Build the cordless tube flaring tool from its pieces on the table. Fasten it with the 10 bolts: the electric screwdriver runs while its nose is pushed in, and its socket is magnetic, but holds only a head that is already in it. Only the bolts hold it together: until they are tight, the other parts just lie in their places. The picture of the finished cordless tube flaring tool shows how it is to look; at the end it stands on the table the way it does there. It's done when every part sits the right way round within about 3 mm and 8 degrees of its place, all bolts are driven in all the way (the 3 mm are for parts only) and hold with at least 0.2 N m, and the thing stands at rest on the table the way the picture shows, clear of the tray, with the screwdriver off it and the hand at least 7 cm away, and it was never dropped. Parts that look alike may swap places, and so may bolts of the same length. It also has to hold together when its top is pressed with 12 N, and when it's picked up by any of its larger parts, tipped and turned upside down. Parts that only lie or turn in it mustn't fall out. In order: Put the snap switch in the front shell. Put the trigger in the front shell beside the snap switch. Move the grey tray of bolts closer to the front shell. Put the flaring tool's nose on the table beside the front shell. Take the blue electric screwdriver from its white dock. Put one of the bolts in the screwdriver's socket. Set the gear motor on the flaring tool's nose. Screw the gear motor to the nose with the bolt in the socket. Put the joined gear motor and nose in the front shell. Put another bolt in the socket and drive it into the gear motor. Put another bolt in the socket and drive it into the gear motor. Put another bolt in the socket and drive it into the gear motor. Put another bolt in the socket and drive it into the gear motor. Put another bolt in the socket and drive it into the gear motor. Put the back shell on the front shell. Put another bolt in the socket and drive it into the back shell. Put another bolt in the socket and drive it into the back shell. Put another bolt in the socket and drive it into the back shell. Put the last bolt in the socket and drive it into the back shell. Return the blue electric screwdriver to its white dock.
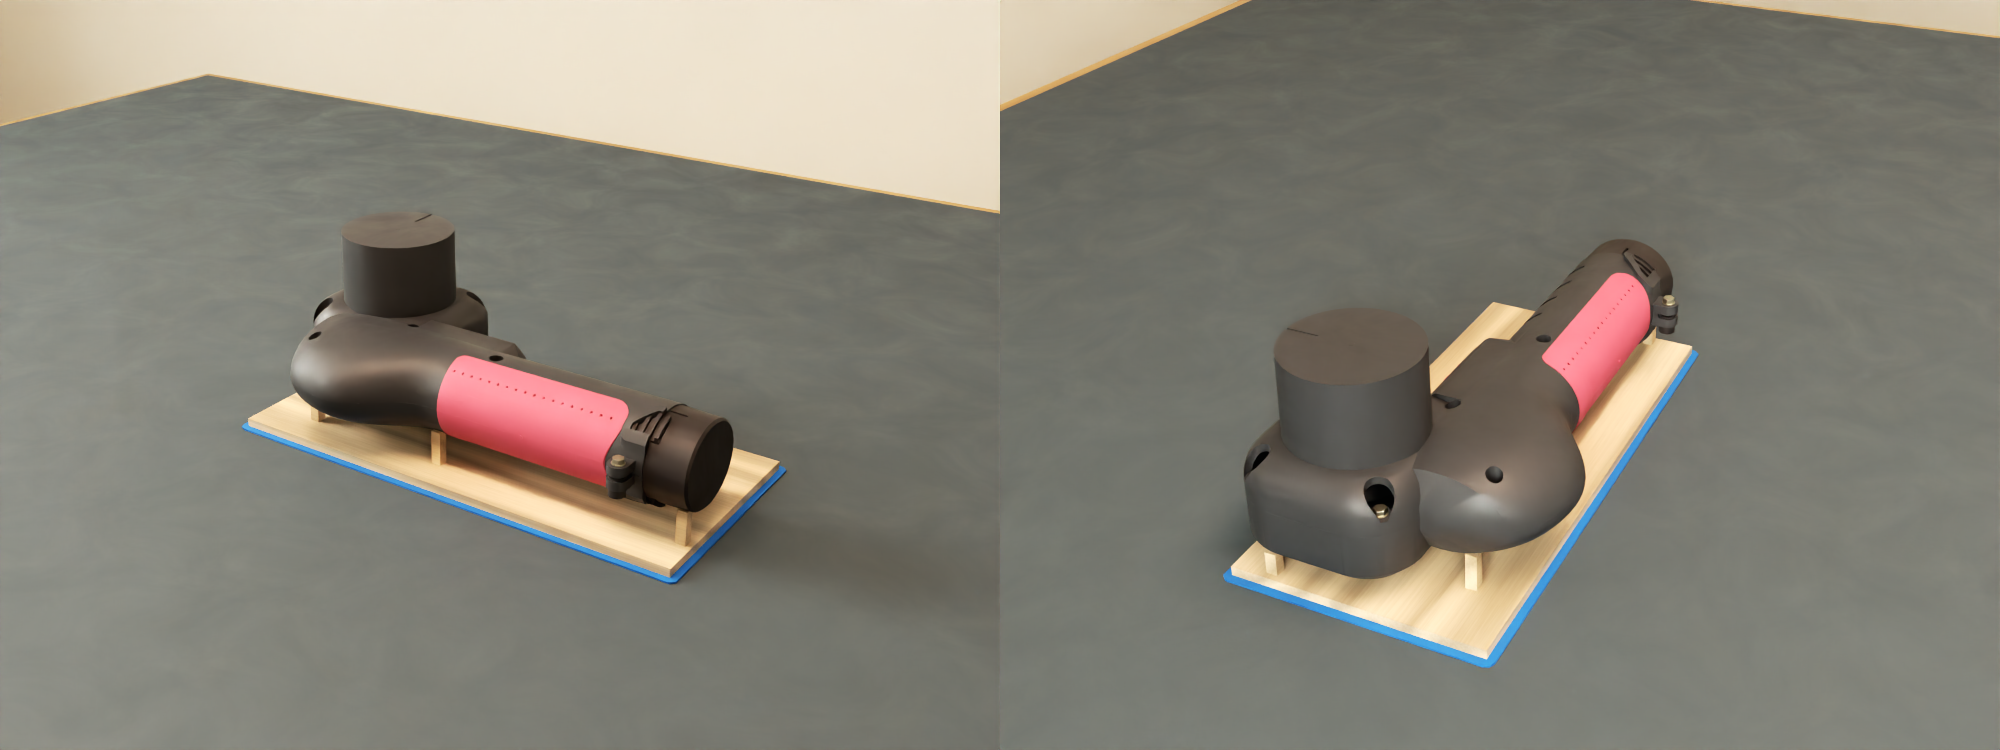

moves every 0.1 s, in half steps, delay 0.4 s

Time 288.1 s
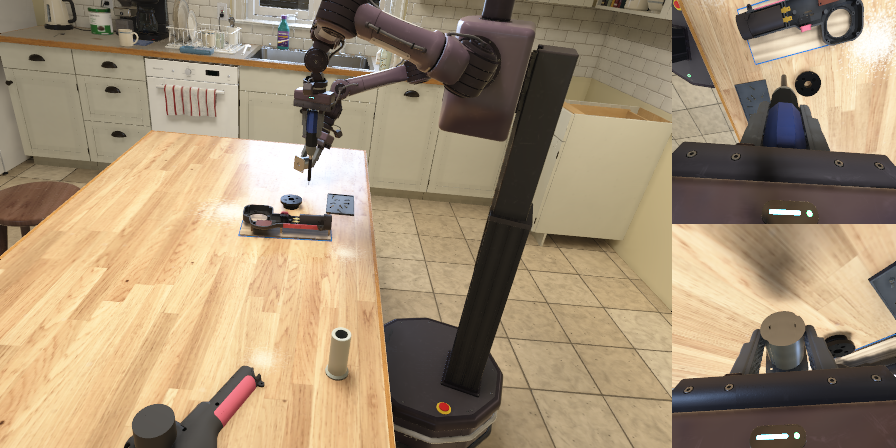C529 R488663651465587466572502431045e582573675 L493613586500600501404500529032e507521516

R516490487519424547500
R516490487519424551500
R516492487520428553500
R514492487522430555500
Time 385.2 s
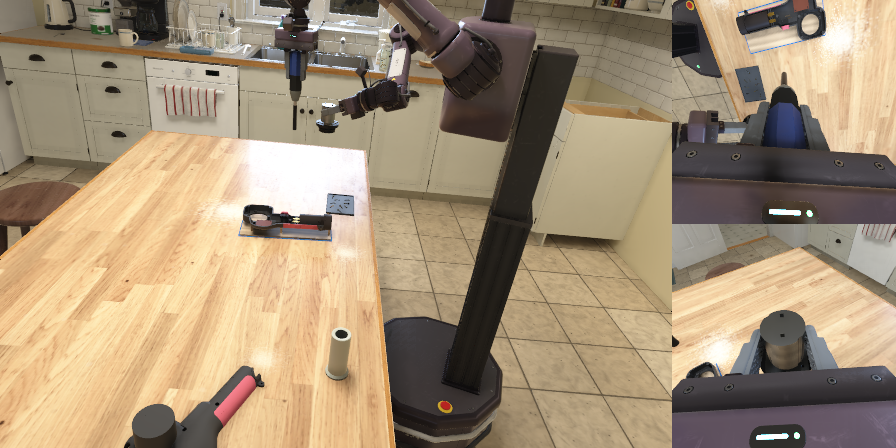C529 R501604620421543543548500588045e564549672 L478574588503600502403502526032e521501527

B506474553
B504481539
B503489523
B501495511
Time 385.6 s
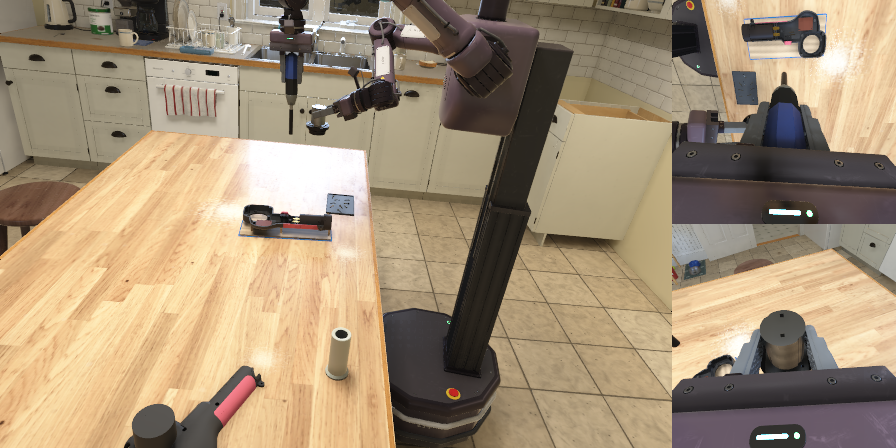C529 R493604612414543527531501595045e545548674 L476574577503600502400503508032e530501523

B499493514
B497486528
R506492501500500502500 B497477545
B497471557
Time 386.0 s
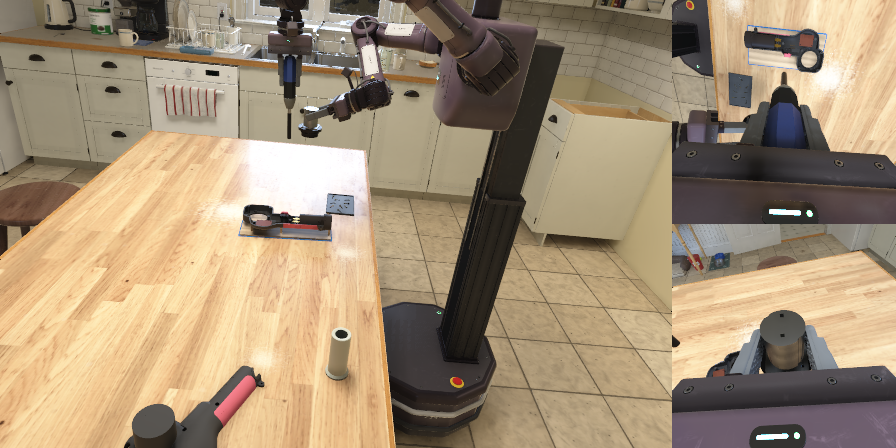C529 R488604605411543516518501598045e532548673 L476574568502600502400503495032e536501522

B496468563
B496467563
B497470559
B497475551
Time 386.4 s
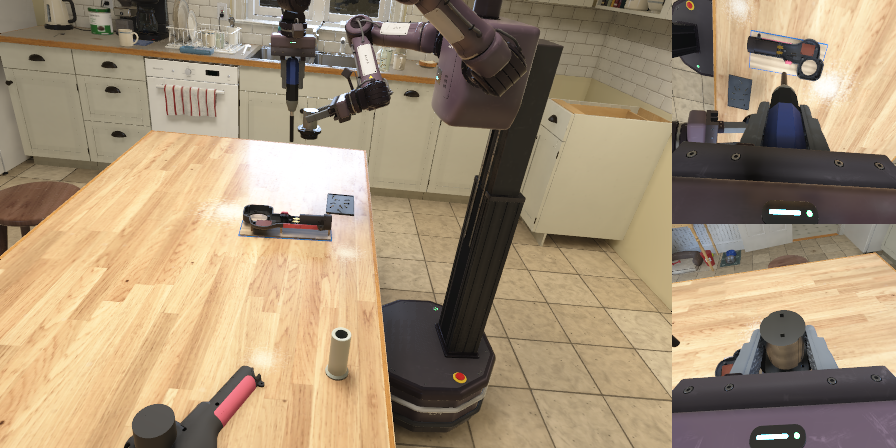C529 R488604599410543509510500600045e526548672 L479574561502600503401503487032e542501521

B498482537
B499490520
hold
hold
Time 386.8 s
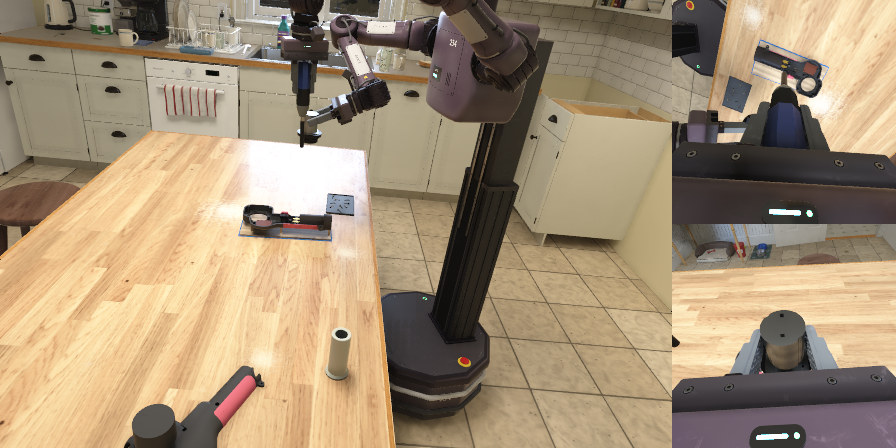C529 R489604590410543492491500600045e512548667 L487574551502600503405502468032e557501523

hold
hold
hold
hold
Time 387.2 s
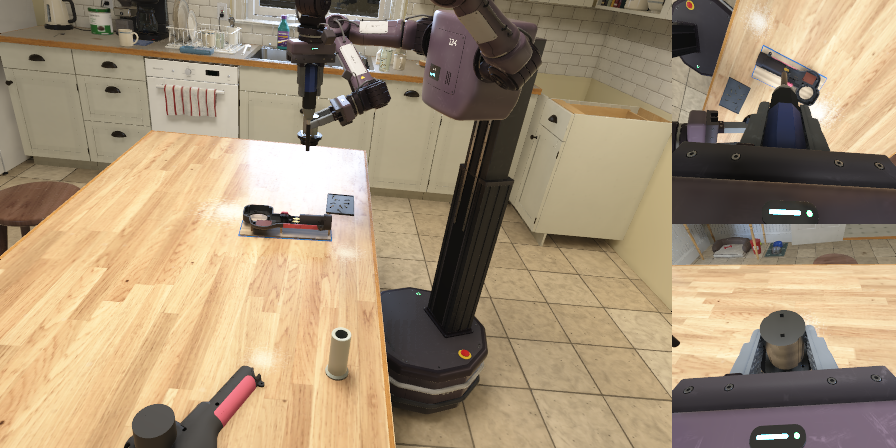C529 R489604586411543485484500599045e507549664 L490574546502600503408503461032e562501523

hold
hold
hold
hold
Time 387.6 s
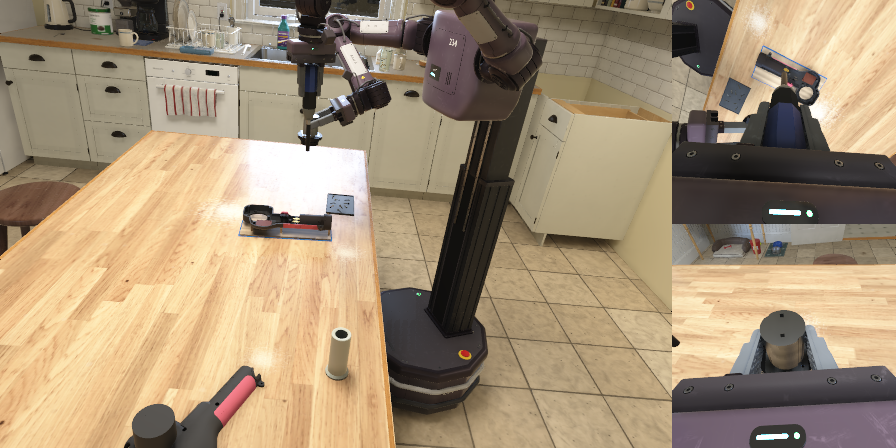C529 R489604585411543485484500599045e507548664 L490574546501600503408503461032e562501523

R506494501
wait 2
R506498501 L506502501
R506508501e501528506 L506512501e493520507
R506520501 L504522499e494534509
R504530501e501548504 L504532499e494542509
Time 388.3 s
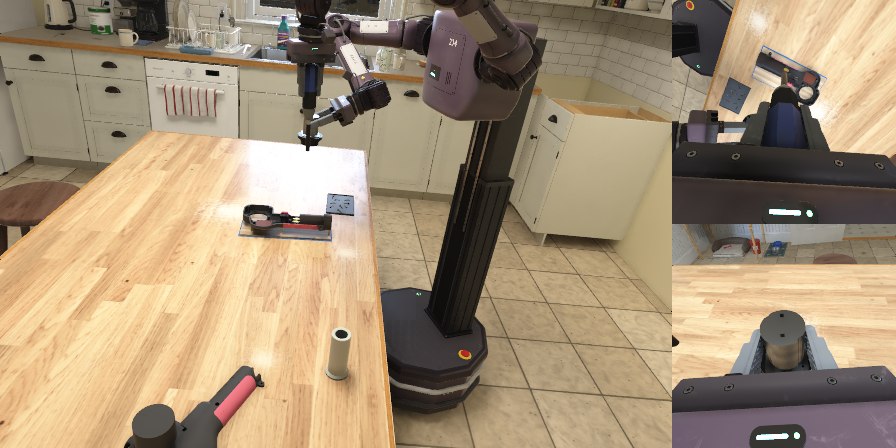C529 R489604585411543485484500599045e507548664 L490574546501600503408503461032e562501523

R504536499e500554502 L504540501e493548507
R504546501e500562500 L506550501e495556507
R506552501e500566498 L506554499e495564509
R506558501e500574498 L506560499e496572511
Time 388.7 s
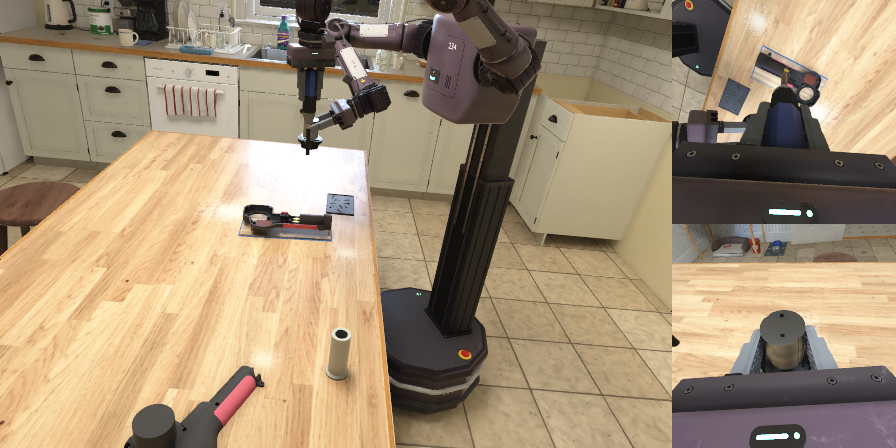C529 R490608586411543485484500599045e507552665 L490578546501600503408503461032e562504523

R506560501e500580498 L506564501e498578513
R504562501e499586496 L506566501e503582518
R505562503e497588494 L506566501e506586521
R507560503e496590491 L506566499e510588525
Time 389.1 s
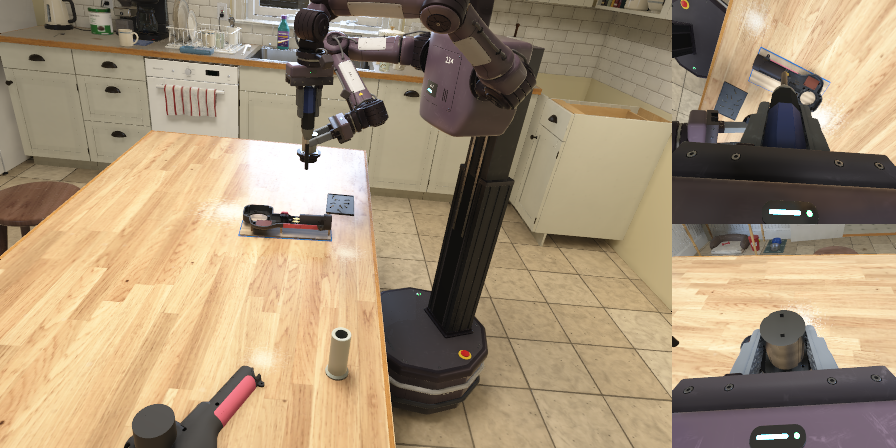C529 R489620585411543486484500599045e508563665 L490589546502600503408503461032e561515523

R507556503e494590489 L506562499e515588528
R505550503e494590487 L506556499e518584533
R505544503e494586487 L508548501e521580537
R505536505e491578485 L508540501e523572539
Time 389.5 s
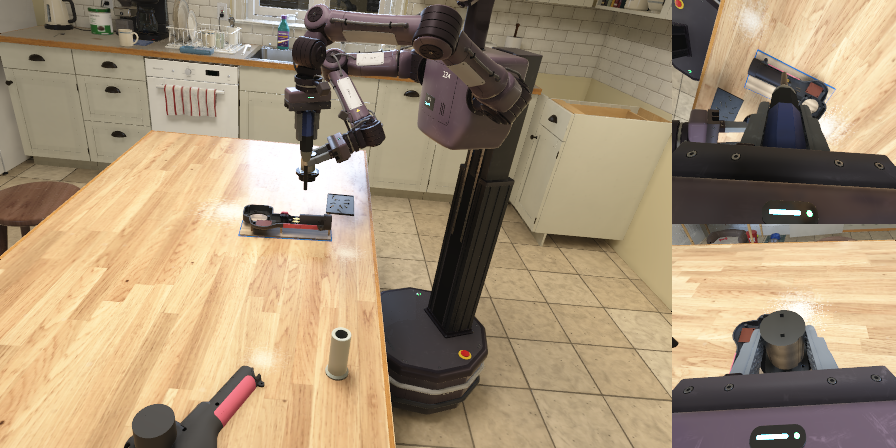C529 R489635585411543486485500599045e508577666 L490605546502600503408503461032e560529521

R505528505e491568483 L506530501e523564539
R505516503e491558481 L506520501e521554539
R504506501e491546483 L506510501e521542537
Re493534485 Le518528533
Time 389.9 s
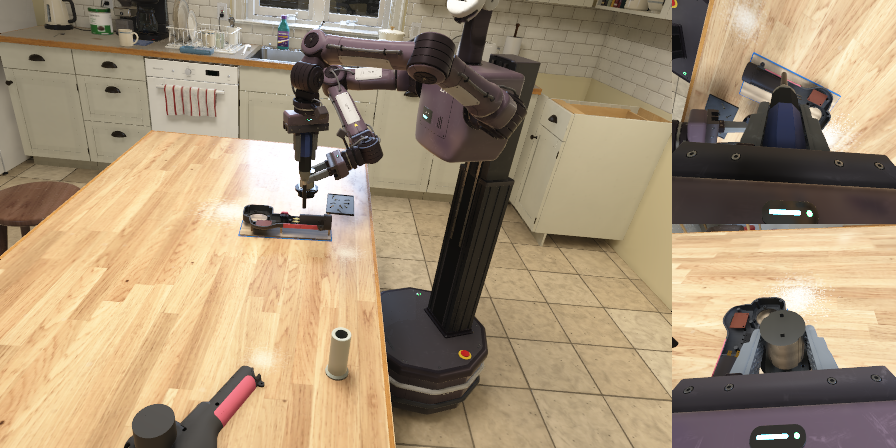C529 R489649585411544487485500599045e509590667 L490618546503600503408503461032e558542519

R505492503e496522487 Le513520528
Le506516521
Re499510494
Re499502492 Le495504507
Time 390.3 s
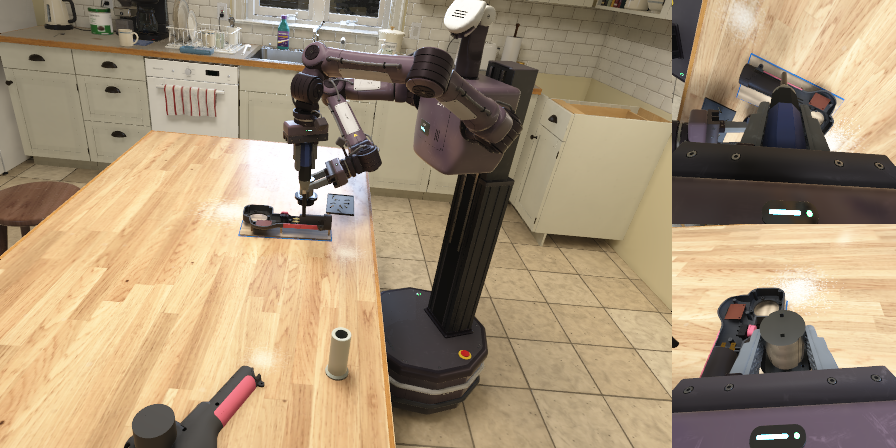C529 R489655585411544486484500599045e508597667 L490624546502600503408503461032e560549521

hold
hold
hold
hold
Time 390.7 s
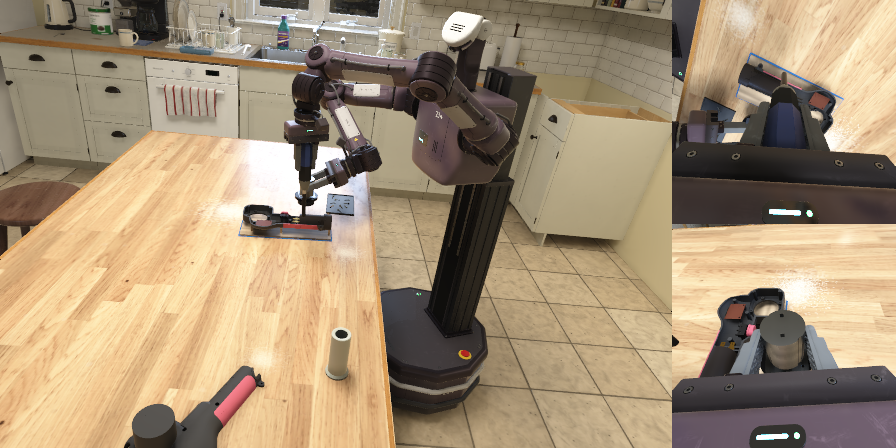C529 R490654586411543485484500599045e508600666 L490624546501600503408502461032e562552524

hold
hold
hold
hold
hold
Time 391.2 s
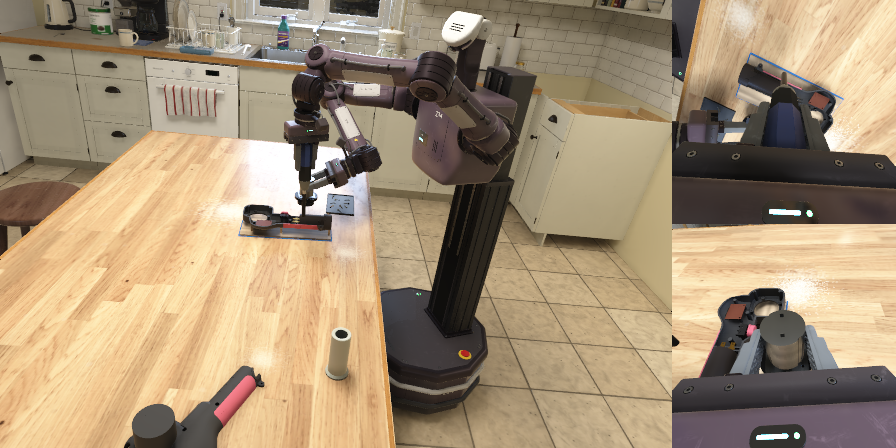C529 R489654586411543485484500599045e508599665 L490624546501600503408502461032e562551524

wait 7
Re505520519
Re508534535
Re511536539
Re512532534
Re513532530
Re515534528
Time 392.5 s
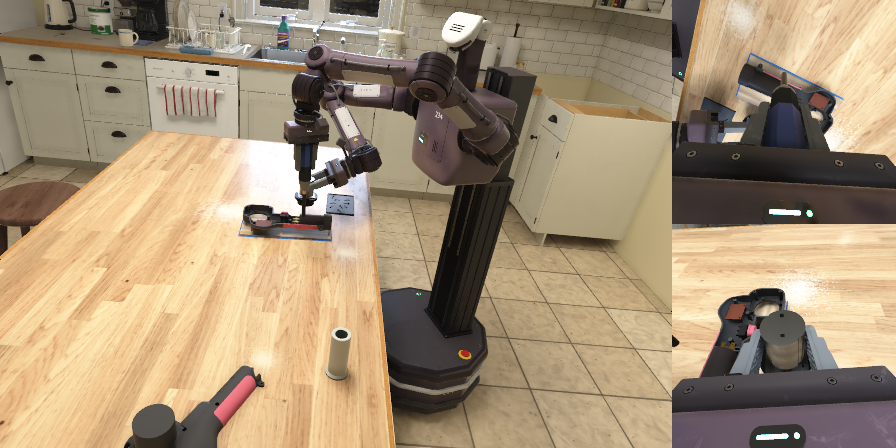C529 R489655585411543485484500599045e508601667 L490624546501600503408503461032e562551524

Re514534524
Re515534518
Re515534516
Re514532512
